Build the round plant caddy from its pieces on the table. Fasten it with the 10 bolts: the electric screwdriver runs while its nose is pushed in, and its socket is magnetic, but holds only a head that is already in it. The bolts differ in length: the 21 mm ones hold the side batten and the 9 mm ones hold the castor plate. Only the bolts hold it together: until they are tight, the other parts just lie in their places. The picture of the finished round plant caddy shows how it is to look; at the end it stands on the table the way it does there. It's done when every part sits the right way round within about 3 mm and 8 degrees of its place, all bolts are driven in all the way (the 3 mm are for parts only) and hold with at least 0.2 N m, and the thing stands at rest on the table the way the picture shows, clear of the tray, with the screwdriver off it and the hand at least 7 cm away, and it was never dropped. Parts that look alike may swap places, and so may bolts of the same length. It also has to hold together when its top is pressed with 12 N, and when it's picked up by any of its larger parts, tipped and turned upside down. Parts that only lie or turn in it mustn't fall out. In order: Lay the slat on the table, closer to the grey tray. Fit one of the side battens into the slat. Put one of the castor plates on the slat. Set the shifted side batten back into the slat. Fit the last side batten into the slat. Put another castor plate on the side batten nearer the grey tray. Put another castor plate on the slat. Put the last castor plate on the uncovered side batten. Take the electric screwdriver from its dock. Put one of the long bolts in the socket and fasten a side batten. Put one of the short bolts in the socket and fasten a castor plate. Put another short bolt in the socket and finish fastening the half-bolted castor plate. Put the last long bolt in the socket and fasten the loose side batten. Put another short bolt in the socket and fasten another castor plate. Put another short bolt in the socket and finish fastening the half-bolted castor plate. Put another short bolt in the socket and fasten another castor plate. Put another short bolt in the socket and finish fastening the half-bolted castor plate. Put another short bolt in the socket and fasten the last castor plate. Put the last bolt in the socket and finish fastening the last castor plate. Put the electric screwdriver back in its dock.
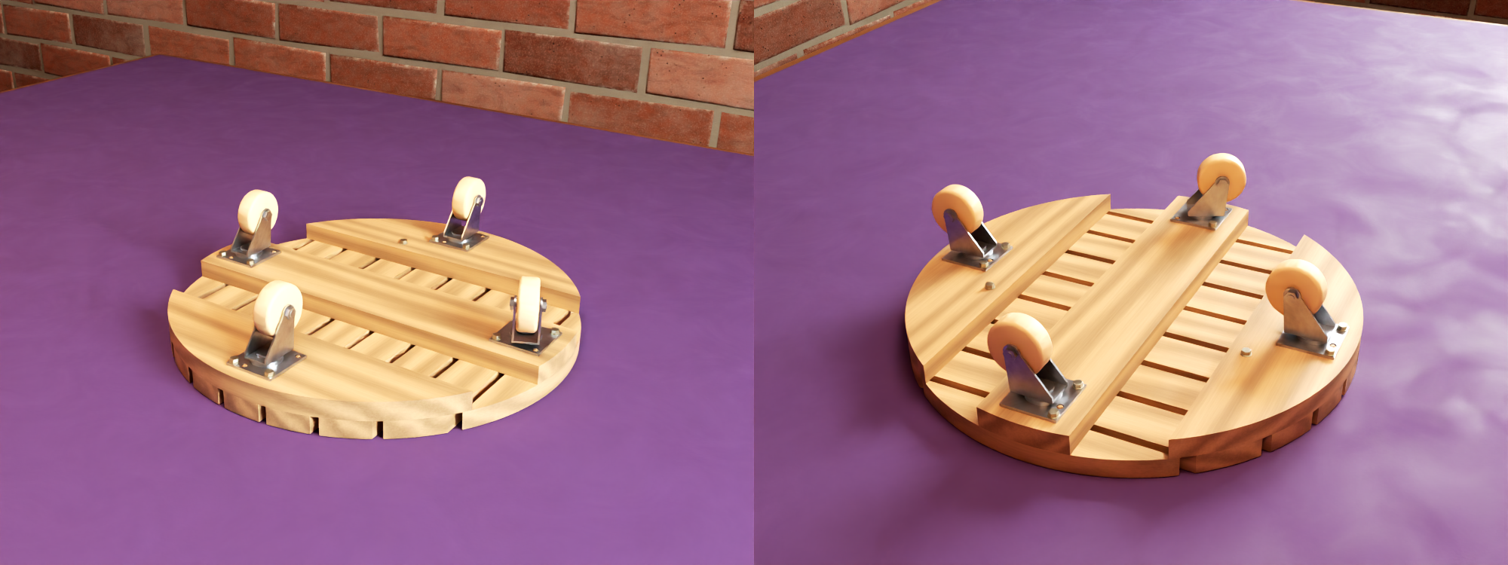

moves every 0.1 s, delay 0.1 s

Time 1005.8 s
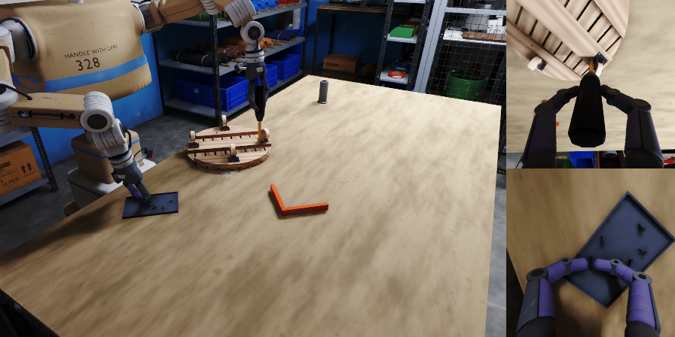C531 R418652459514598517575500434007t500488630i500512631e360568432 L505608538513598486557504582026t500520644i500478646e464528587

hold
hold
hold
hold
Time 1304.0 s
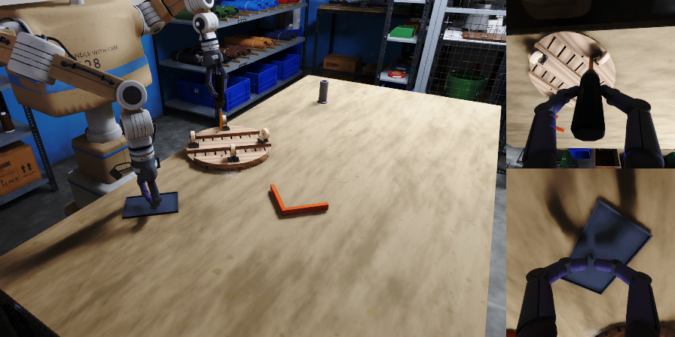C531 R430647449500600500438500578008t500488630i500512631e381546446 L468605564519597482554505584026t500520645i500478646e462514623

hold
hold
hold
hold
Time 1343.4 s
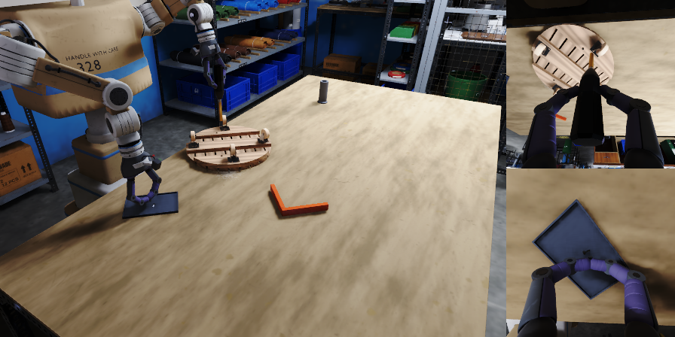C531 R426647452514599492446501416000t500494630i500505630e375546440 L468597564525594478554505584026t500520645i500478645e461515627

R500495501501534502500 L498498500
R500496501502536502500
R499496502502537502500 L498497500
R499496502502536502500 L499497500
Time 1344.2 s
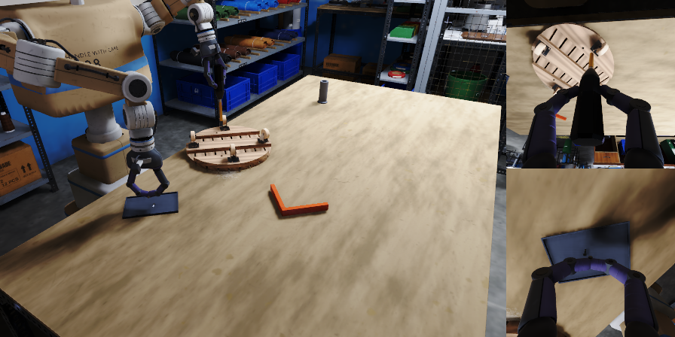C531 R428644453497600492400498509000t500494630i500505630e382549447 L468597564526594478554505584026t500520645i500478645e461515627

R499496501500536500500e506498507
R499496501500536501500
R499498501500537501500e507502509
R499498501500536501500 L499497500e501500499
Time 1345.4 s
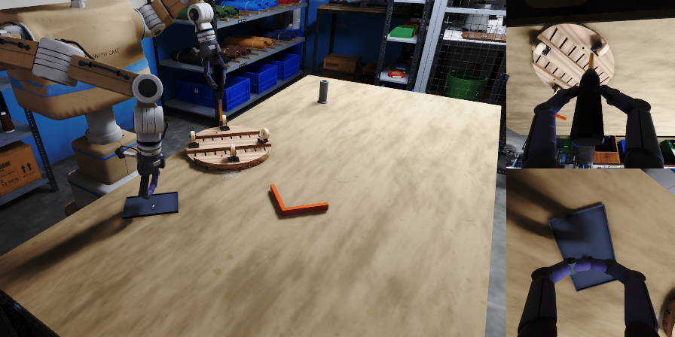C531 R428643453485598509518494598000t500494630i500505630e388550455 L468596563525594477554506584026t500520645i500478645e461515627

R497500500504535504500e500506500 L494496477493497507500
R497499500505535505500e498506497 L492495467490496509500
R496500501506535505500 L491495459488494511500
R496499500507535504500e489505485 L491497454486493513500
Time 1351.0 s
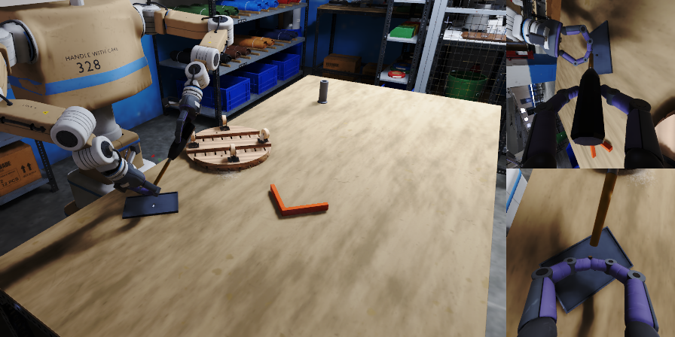C531 R427643455529582550592490462000t500494630i500505630e355567429 L445616484488560421497580561026t500521645i500478645e468557591

L497501496
R499497501 L497501498
L497501500
L498500500e499499496
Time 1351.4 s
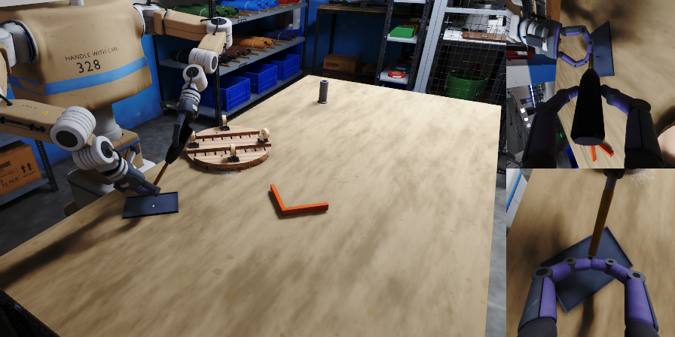C531 R427643455529582550592491462000t500494630i500505630e355567429 L444618482488560421497580561026t500521645i500478645e467558589

L499499500
L499499500
L498498500
hold
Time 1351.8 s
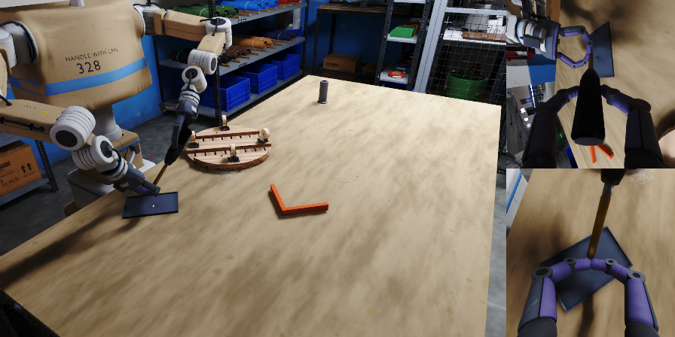C531 R427643455529582550592491462000t500494630i500505630e355567429 L444618481488560421497580561026t500521645i500478645e467558588

R499499502500502501500 L498498502
R499499502501505503500 L498498503
R499498502503508505500
R498498503503509505500
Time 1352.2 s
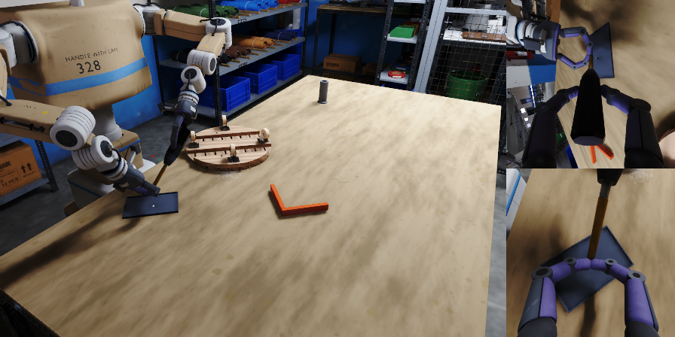C531 R427643455529582549591493459000t500494630i500505630e354567429 L443619481488560421497580560026t500521645i500478645e467558588

R499498503503508504500 L499498501501499502500
L499498500504495507500
L499498500504495507500
R499498502500500500500 L499499501499501499500
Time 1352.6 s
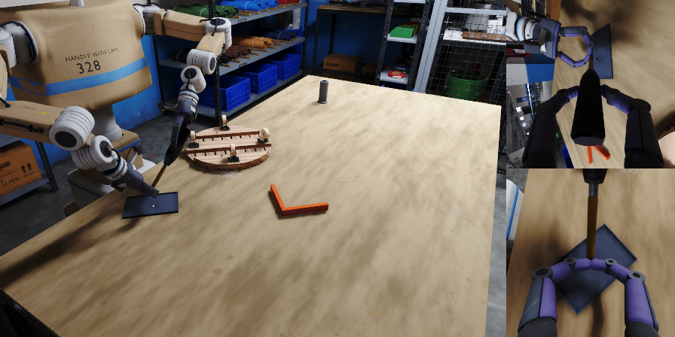C531 R426643456529582550586500449000t500494630i500505630e354568429 L443619481488561422491578562026t500520645i500478645e466558587

L499499501494507491500
L500499501493509489500
L500499501494508491500
L499499501496504495500
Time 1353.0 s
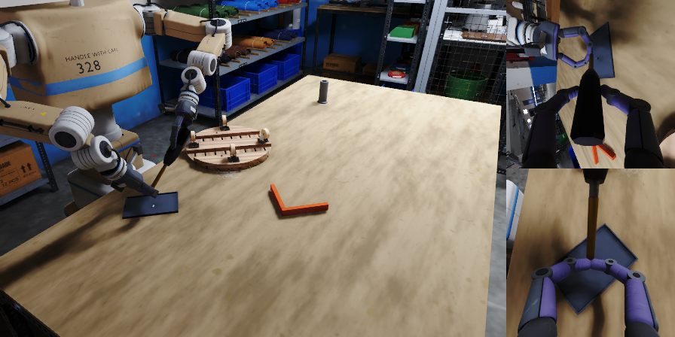C531 R426643456529582550586500449000t500494630i500505630e354568429 L443619481488559420502581559026t500520645i500478645e467559588

hold
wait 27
R500498502t500502499i500496498
Rt500501499i500498499
Rt500499500i500501500
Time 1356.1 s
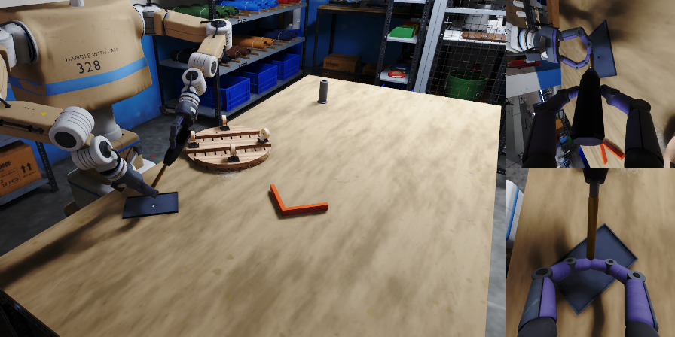C531 R426643456529582550586500449000t500493630i500505630e354568429 L443619481488557418508582556026t500520645i500478645e467560589

R500498502t500497500i500503500
Rt500497500 Li500545474
hold
Rt500497500i500503500
hold
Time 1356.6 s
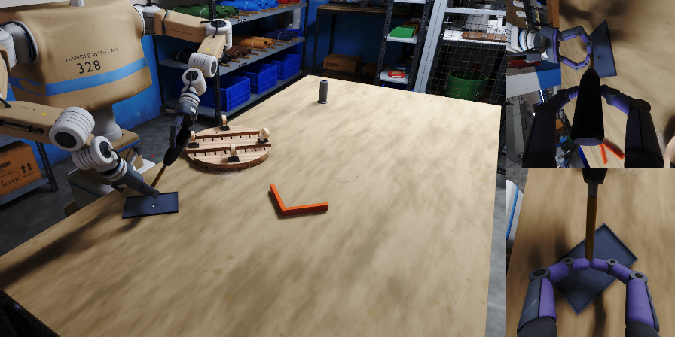C531 R426643456529582550586500449001t500491630i500508630e354568429 L443619481488557418508582556026t500520645i500478645e467560589

Rt500498500
Rt500498500
Rt500498500i500502500
Rt500497500i500502500
R499497502t500498501
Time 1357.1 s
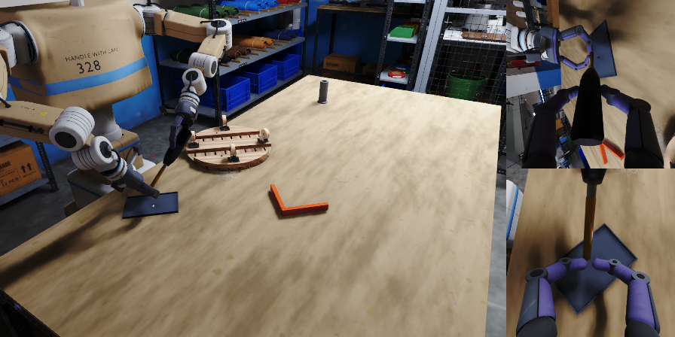C531 R426643456529582550586500449007t500487629i500510630e354568429 L443619481487557419508582556026t500520645i500478646e467560589

R498495501
R498494499t500499501
R499494498497501502500 L500497502
R501494497494502504500 L501496503
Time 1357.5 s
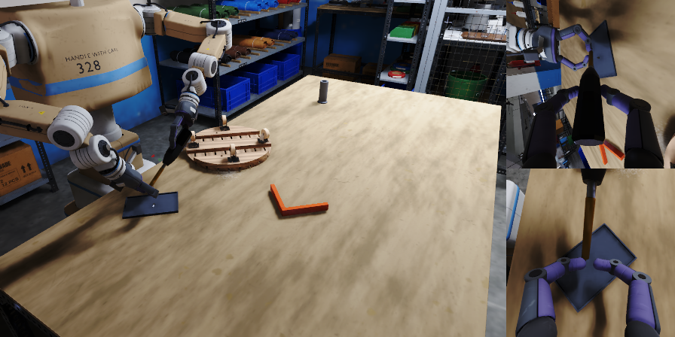C531 R426642455529582549586500449010t500485631i500512631e353568428 L443619481487557418508582556026t500521645i500478645e467560589

R503498495490503507500t500502500 L504492508t500468482
R503503493486504510500 L506488513e504489509
R505505493483504511500 L509482519502499499500
R506507494483504511500 L509479524505499498500
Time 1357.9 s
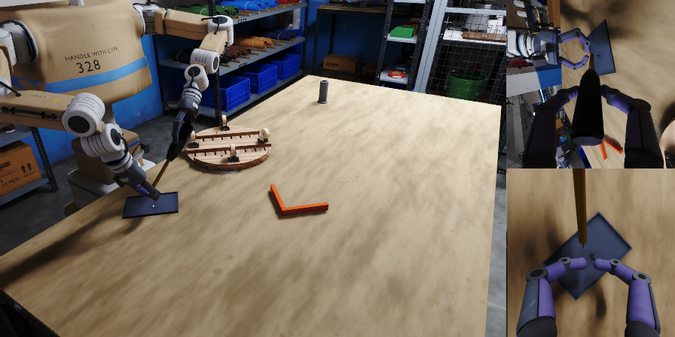C531 R427643451521592533583501445008t500487630i500512631e359564430 L445616484488557419508582556026t500520645i500478646e468557592

R505508495487504509500e530492518 L508475530509498496500t500468483
R503506496490503506500 L508470535514497494500i500546473
R501502498494501503500 L506470538519496491500
L504472540523494489500
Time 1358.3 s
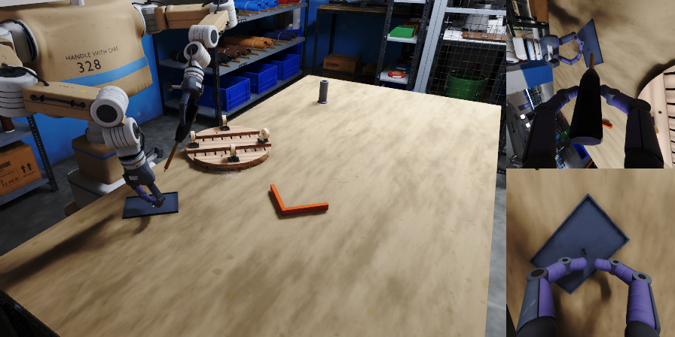C531 R429647448511598516581501441008t500487630i500512631e370561437 L449605498495570429511571569026t500520644i500478646e470543598

L502478541527493488500e477443480
L502482541530492486500
L501490537528492486500
R499499501 L500496532525493488500
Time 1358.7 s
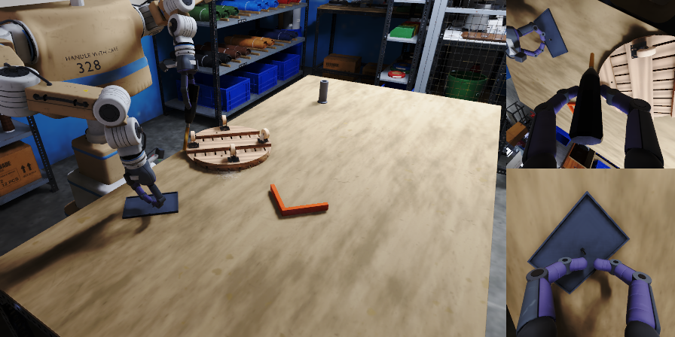C531 R429647448511598515581500441008t500487630i500512631e371561437 L451598516516591462513537592026t500520644i500478646e461520592

L500502526521494491500e472482470
L500506520516495493500e474486474
L499507514510497495500
L499505508505499497500
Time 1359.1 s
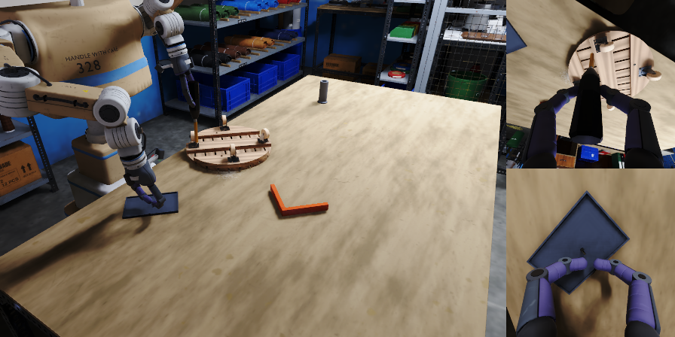C531 R429647448511598515581500441008t500487630i500512631e371561438 L451600527530595490508508599026t500520644i500478646e450511580

L499504505i500546472
L499502503
L499500502
L499499501
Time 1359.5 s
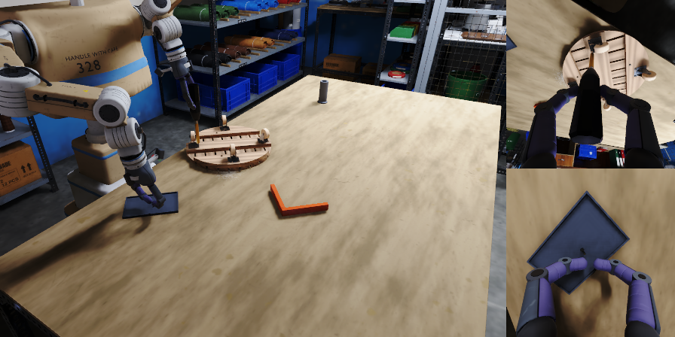C531 R429647448511598515581500441008t500487630i500512631e371561438 L451602528531595492508506600026t500520644i500478646e448511577

hold
hold
hold
hold
hold
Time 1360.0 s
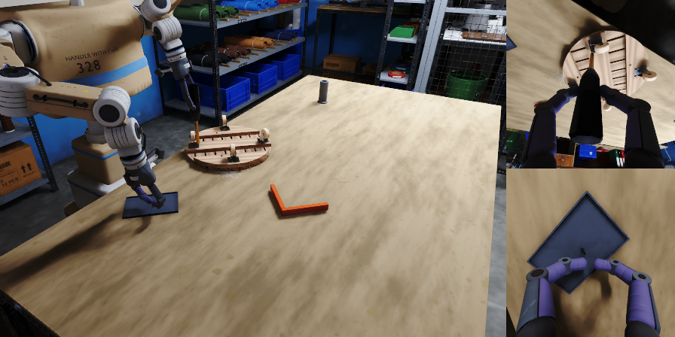C531 R429647448511598515581500441008t500487630i500512631e371561437 L451603528531595492508506600026t500520644i500478646e448511577

hold
hold
hold
hold
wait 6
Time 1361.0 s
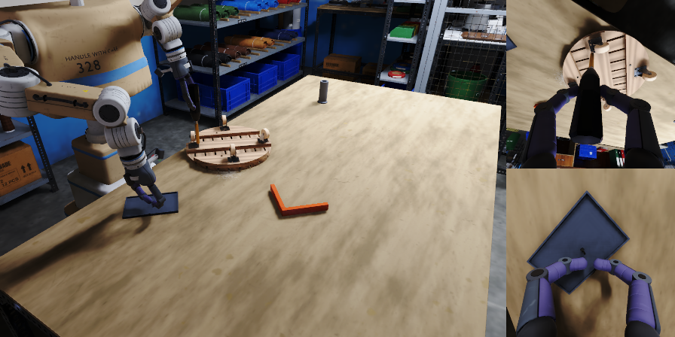C531 R429647448511598515581500441008t500487630i500512631e371561437 L451603528531595492508506600026t500520644i500478646e448511577

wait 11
Lt500469484
hold
hold
L499499502
L498500502
hold
L499499501
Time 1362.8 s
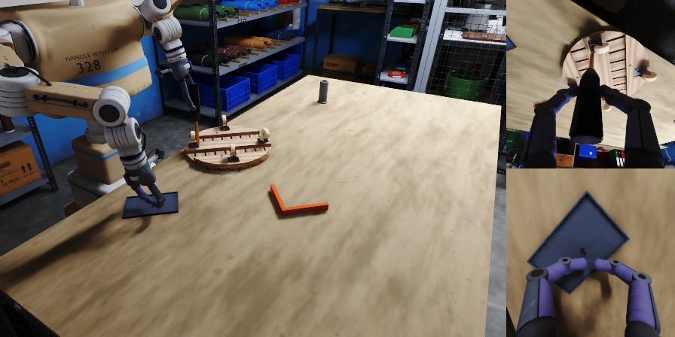C531 R429647448511598515581500441008t500487630i500512631e371561437 L451603528531595492508506600026t500520644i500478646e448512577

L499500501
L499501501
L499500502
L499500502
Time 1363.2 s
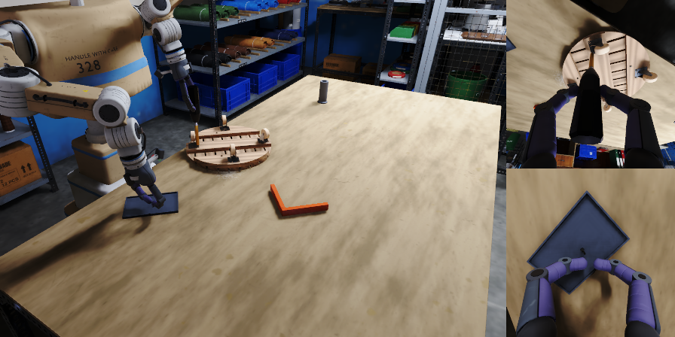C531 R429647448511598515581500441008t500487630i500512631e371561437 L451604528531595492508506600026t500520644i500478646e449512576

hold
L499499501
hold
hold
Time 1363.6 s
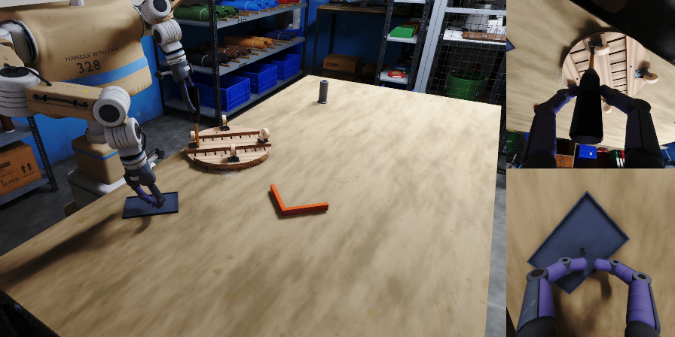C531 R429647448511598515581500441008t500487630i500512631e371561437 L450605528531595492508506600026t500520644i500478646e449513576

hold
hold
hold
hold
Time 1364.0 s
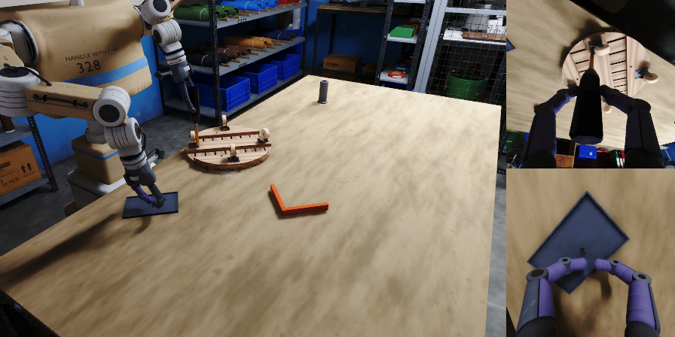C531 R429647448511598515581500441008t500487630i500512631e371561437 L450605528531595492508506600026t500520644i500478646e449513576

hold
hold
hold
hold
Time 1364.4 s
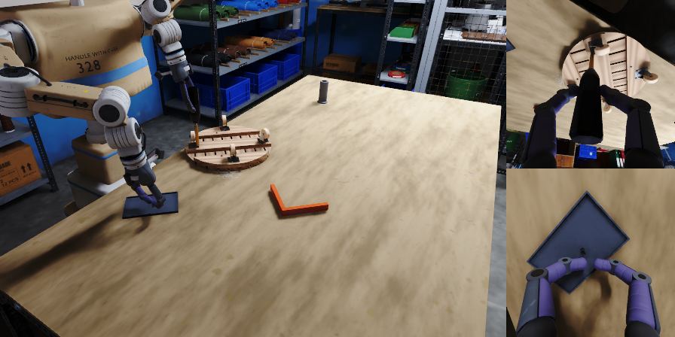C531 R429647448511598515581500441008t500487630i500512631e371561437 L450605528531595492508506600026t500520644i500478646e449513576

hold
hold
hold
hold
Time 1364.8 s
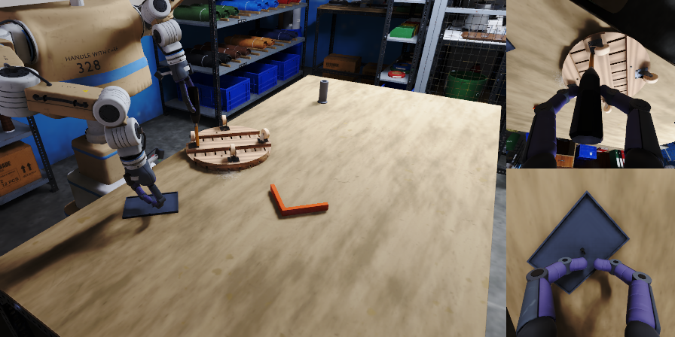C531 R429647448511598515581500441008t500487630i500512631e371561437 L450605528531595492508506600026t500520644i500478646e449513576

Li500546471
hold
hold
hold
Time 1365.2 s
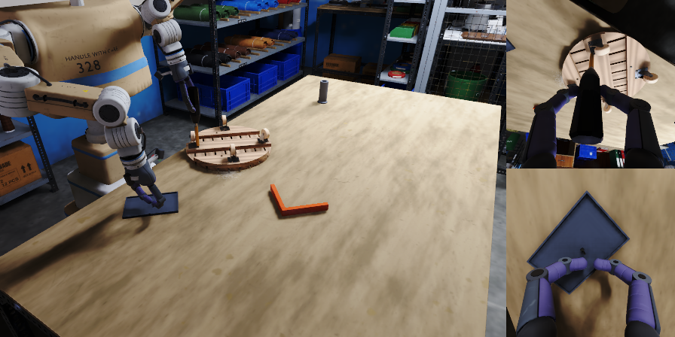C531 R429647448511598515581500441008t500487630i500512631e371561437 L450605528531595492508506600026t500520644i500478646e449513576

hold
hold
hold
hold
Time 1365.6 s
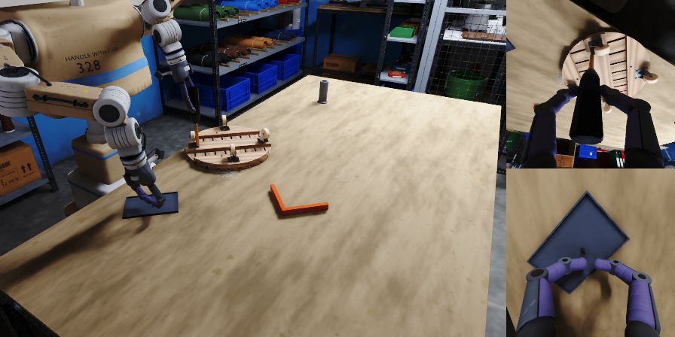C531 R429647448511598515581500441008t500487630i500512631e371561437 L450605528531595492508506600026t500520644i500478646e449513576

hold
hold
hold
hold
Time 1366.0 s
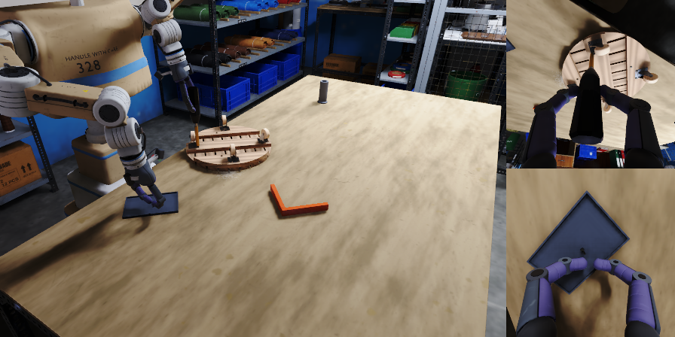C531 R429647448511598515581500441008t500487630i500512631e371561437 L450605528531595492508506600026t500520644i500478646e449513576

hold
hold
hold
L500498502
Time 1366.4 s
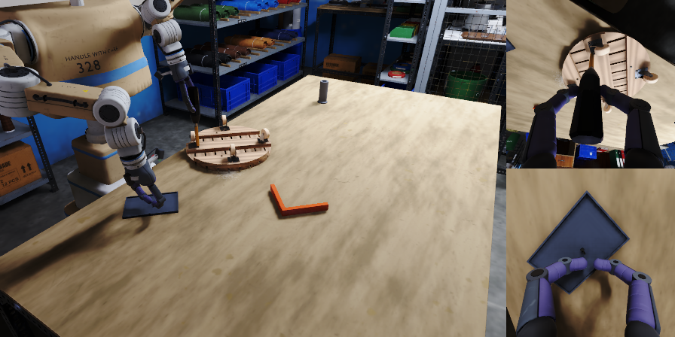C531 R429647448511598515581500441008t500487630i500512631e371561437 L450605528531595492508506600026t500520644i500478646e449513576

L500499502
hold
L499499501
L499499501
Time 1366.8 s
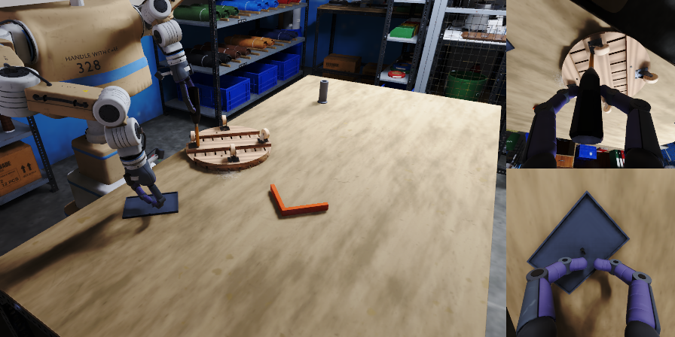C531 R429647448511598515581500441008t500487630i500512631e371561437 L451605528531595492508506600026t500520644i500478646e449513576

L499500501
hold
L499499502
hold
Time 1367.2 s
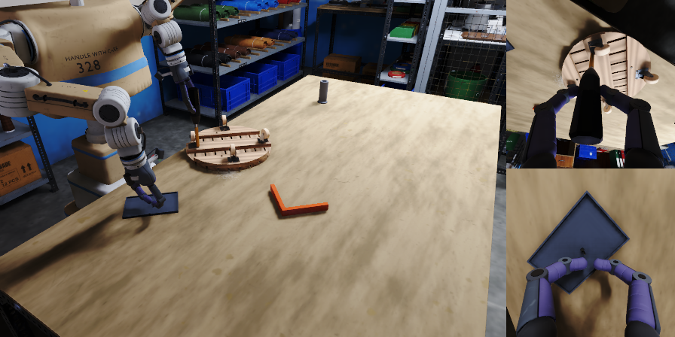C531 R429647448511598515581500441008t500487630i500512631e371561437 L451605528531595492508505600026t500520644i500478646e449513576

hold
hold
hold
hold
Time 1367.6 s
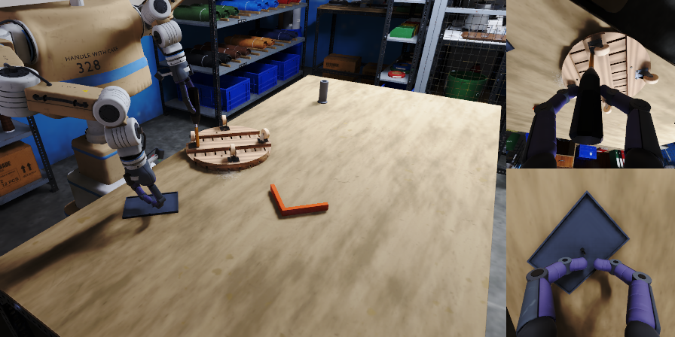C531 R429647448511598515581500441008t500487630i500512631e371561438 L450605528531595492508506600026t500520644i500478646e449513576

hold
hold
hold
hold
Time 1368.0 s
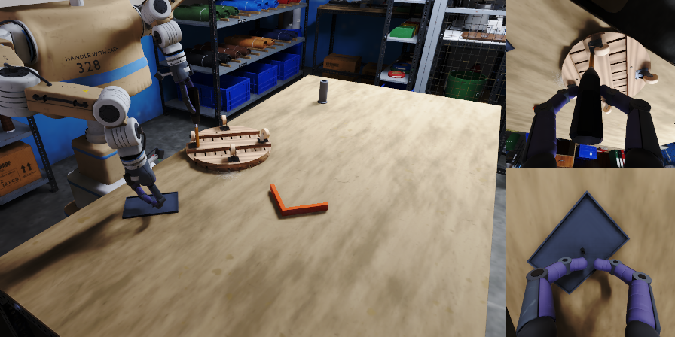C531 R429647448511598515581500441008t500487630i500512631e371561438 L450605528531595492508506600026t500520644i500478646e449513576

hold
hold
hold
hold
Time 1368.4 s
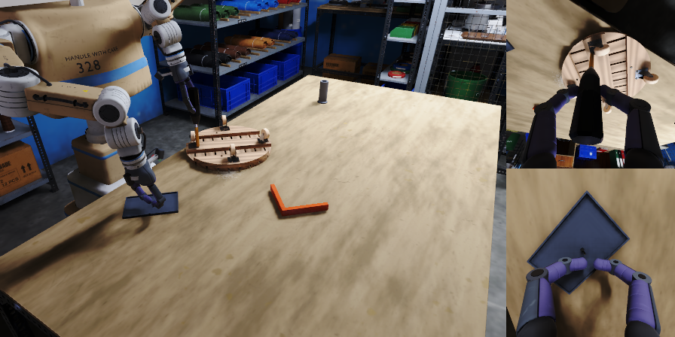C531 R429647448511598515581500441008t500487630i500512631e371561438 L450605528531595492508506600026t500520644i500478646e449513576

hold
hold
hold
hold
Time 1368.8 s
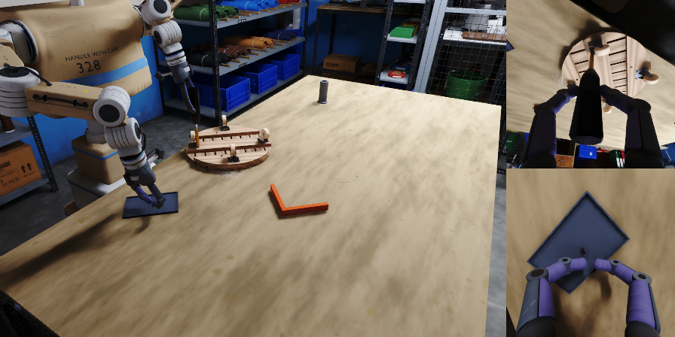C531 R429647448511598515581500441008t500487630i500512631e371561438 L450605528531595492508506600026t500520644i500478646e449513576

hold
hold
hold
Li500547471
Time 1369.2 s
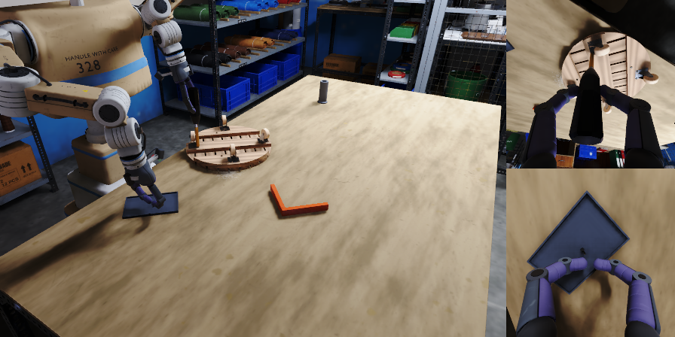C531 R429647448511598515581500441008t500487630i500512631e371561438 L450605528531595492508506600026t500520644i500478646e449513576

hold
hold
hold
hold
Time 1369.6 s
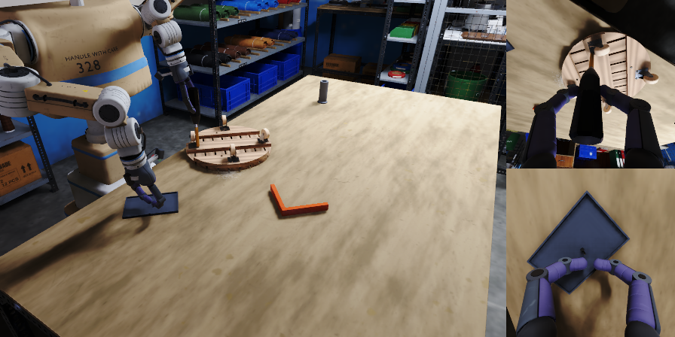C531 R429647448511598515581500441008t500487630i500512631e371561438 L450605528531595492508506600026t500520644i500478646e449513576

hold
hold
hold
L500501501
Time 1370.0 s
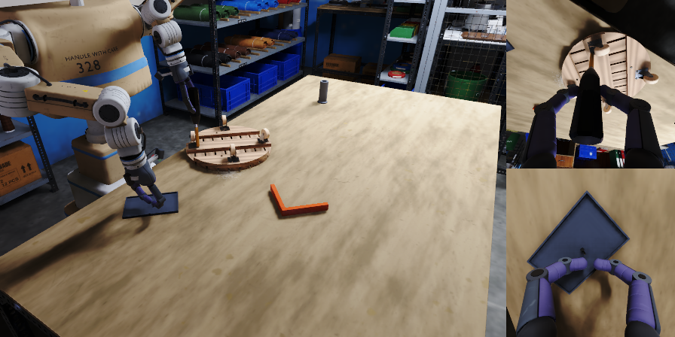C531 R429647448511598515581500441008t500487630i500512631e371561438 L450605528531595492508506600026t500520644i500478646e449513576

L500502501
L499502502
L499502502
Lt500470485
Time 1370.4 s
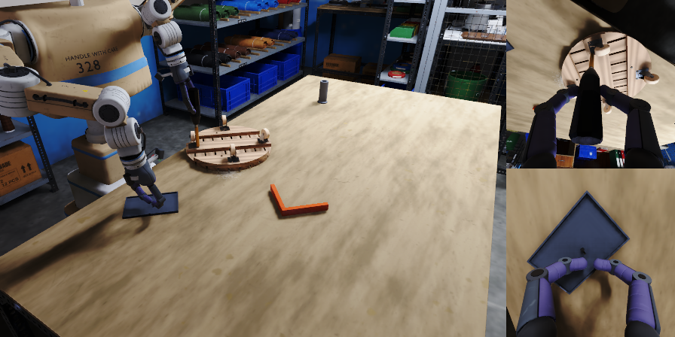C531 R429647448511598515581500441008t500487630i500512631e371561438 L451606528531595492508506600026t500520644i500478646e449514576

hold
L499502501
hold
hold
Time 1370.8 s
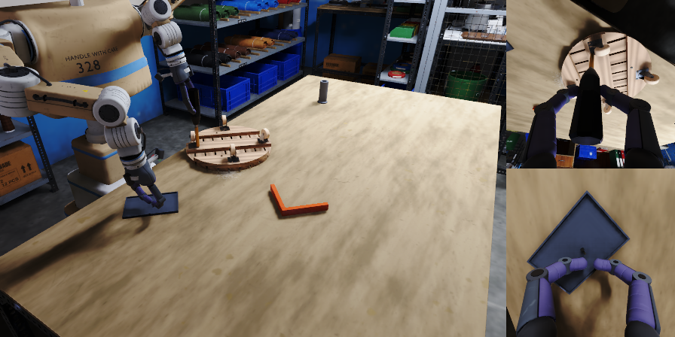C531 R429647448511598515581500441008t500487630i500512631e371561438 L451606528531595492508506600026t500520644i500478646e449514576

hold
Le508514498
hold
L500502502
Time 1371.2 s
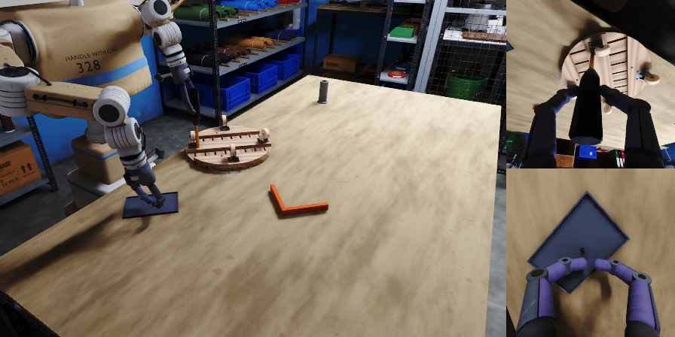C531 R429647448511598515581500441008t500487630i500512631e371561438 L450606528531595492508506600026t500520644i500478646e450516575

hold
hold
hold
hold
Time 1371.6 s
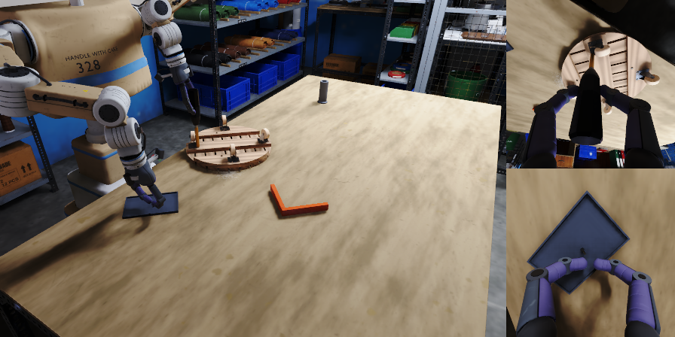C531 R429647448511598515581500441008t500487630i500512631e371561438 L450607528531595492508506600026t500520644i500478646e451517575

L500502502
hold
hold
hold
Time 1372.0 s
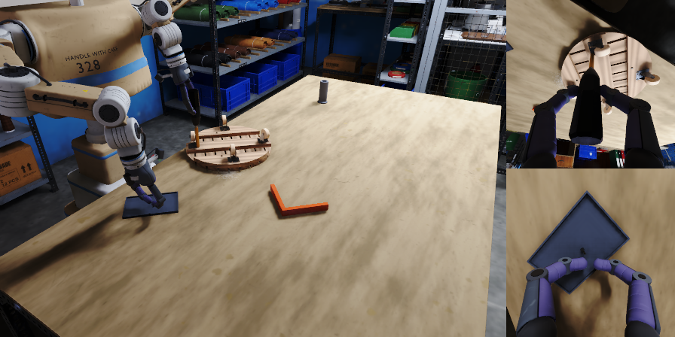C531 R429647448511598515581500441008t500487630i500512631e371561438 L451607528531595492508506600026t500520644i500478646e451517575

hold
hold
L499502502
hold
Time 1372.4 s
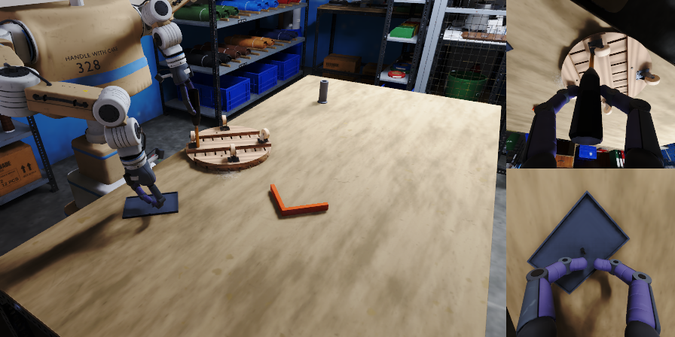C531 R429647448511598515581500441008t500487630i500512631e371561438 L451607528531595492508506600026t500520644i500478646e451517575

hold
hold
hold
L500502502
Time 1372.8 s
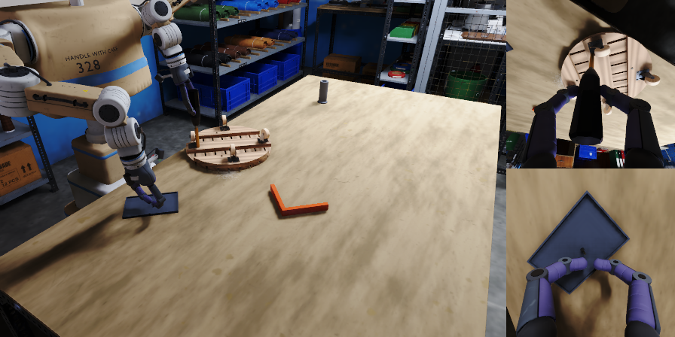C531 R429647448511598515581500441008t500487630i500512631e371561438 L450607528531595492508506600026t500520644i500478646e451517575

hold
hold
Li500547470
hold
